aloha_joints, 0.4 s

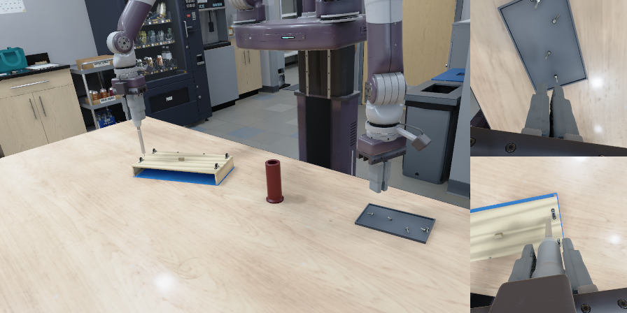R joints 6 50 35 55 1 39 -32, 547 -239 200, 1 1 -100, 42 -91 0, 35. L joints 46 62 32 73 0 15 -156, 332 468 81, -2 -2 -100, 94 -34 -1, 7. Torso joints 867. Base. Camera 1031 804 487, -59 -70 -39, -73 67 -10
[0.801, 1.079, 0.556, 1.269, 0.007, 0.262, -2.728, 0.08, 0.111, 0.880, 0.612, 0.953, 0.016, 0.679, -0.562, 0.38, 0.867, 0.000, 0.000, 0.000]

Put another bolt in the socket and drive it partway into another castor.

[0.845, 1.195, 0.523, 1.164, -0.016, 0.262, -2.815, 0.09, 0.111, 0.878, 0.612, 0.955, 0.016, 0.680, -0.562, 0.00, 0.867, 0.000, 0.000, 0.000]
